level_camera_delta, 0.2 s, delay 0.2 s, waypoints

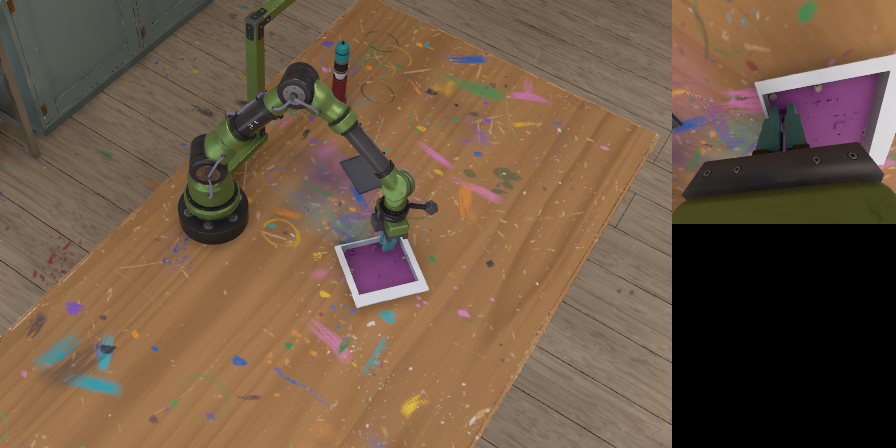R 220 1613 1118, 0 100 0, 29 0 -96, 10. Camera 1657, 5 81 59, 100 -6 0

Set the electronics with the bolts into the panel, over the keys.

R502499499499500500490
